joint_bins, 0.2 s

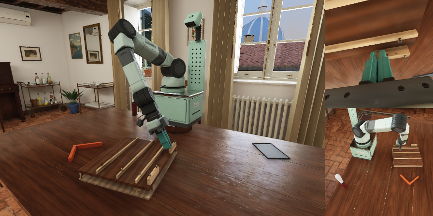R joints 18 59 38 121 -23 11 -76, 361 163 73, -10 45 -89, -97 -23 -1, 7. Camera 928 534 406, -80 -55 -24, -57 82 -1

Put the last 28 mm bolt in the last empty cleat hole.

128 128 128 128 128 128 128 19
